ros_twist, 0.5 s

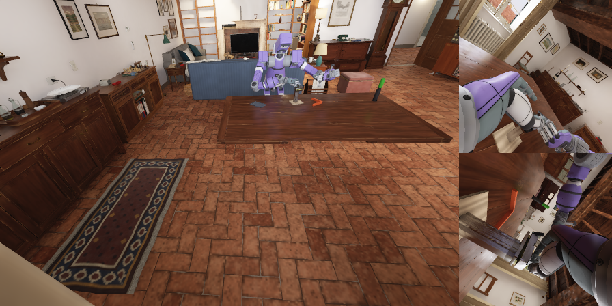R 531 145 935, 97 23 -7, -23 97 2, 7, tips 15 33 124, 15 64 125, 7 45 63, -10 43 56. L 522 293 1019, -27 -95 -13, -96 28 -2, 24, tips 15 -20 124, 15 -74 125, 6 -44 75, -10 -40 66. Base. Camera 2536 -363 1571, -80 -9 -59, -7 100 -5

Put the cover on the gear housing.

right_twist: {linear: {x: 0.001, y: 0.000, z: -0.009}, angular: {x: 0.00, y: 0.00, z: 0.00}}
right_gripper: {position: 0.000}
right_thumb: {thumb_x: 0.000, thumb_y: 0.000, thumb_z: 0.000}
right_index: {index_x: 0.000, index_y: 0.000, index_z: 0.000}
right_middle: {middle_x: 0.000, middle_y: 0.000, middle_z: 0.000}
right_ring: {ring_x: 0.000, ring_y: 0.000, ring_z: 0.000}
left_twist: {linear: {x: 0.000, y: 0.000, z: 0.000}, angular: {x: 0.00, y: 0.00, z: 0.00}}
left_gripper: {position: 0.025}
left_thumb: {thumb_x: 0.000, thumb_y: 0.000, thumb_z: 0.000}
left_index: {index_x: 0.000, index_y: 0.000, index_z: 0.000}
left_middle: {middle_x: 0.000, middle_y: 0.000, middle_z: 0.000}
left_ring: {ring_x: 0.000, ring_y: 0.000, ring_z: 0.000}
cmd_vel: {linear: {x: 0.000, y: 0.000}, angular: {z: 0.000}}
